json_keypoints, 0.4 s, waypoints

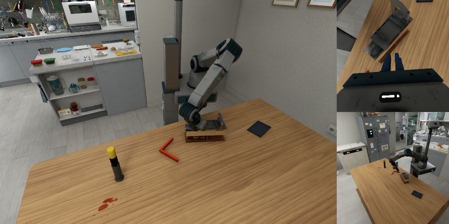R -34 -432 168, 42 40 -82, 66 -75 -3, 11. Base. Camera -279 -1141 811, 8 80 -59, 99 -11 -2
{"arm": {"points": [-83.7, -479.9, 265.7, -44.1, -420.1, 168.3, -23.4, -443.3, 167.4]}, "base": [0.0, 0.0, 0.000]}

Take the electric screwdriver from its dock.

{"arm": {"points": [-104.5, -477.6, 265.6, -62.4, -419.5, 168.2, -42.6, -443.5, 167.4]}, "base": [-88.2, 2.8, -0.065]}
